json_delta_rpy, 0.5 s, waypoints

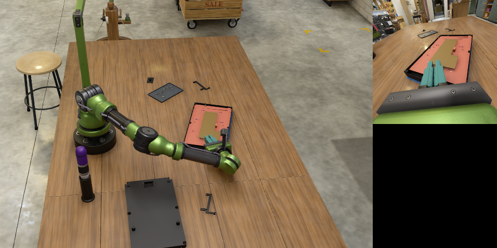R 450 -100 813, -16 96 -24, 98 18 2, 6. Camera 143 -1389 1902, 13 78 -61, 99 -14 3

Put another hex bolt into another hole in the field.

{"arm": {"position": {"x": -0.2, "y": 1.0, "z": -10.8}, "rotation": {"roll": 0.2, "pitch": 0.0, "yaw": 0.0}, "grip": 0.00}}
